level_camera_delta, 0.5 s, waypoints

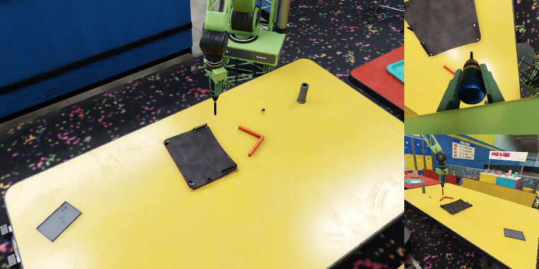R 26 955 1125, 1 100 0, -42 0 91, 36. Base. Camera 1971, -2 73 68, 100 3 0

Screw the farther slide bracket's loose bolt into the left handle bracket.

R415553496499496501464 B500500500
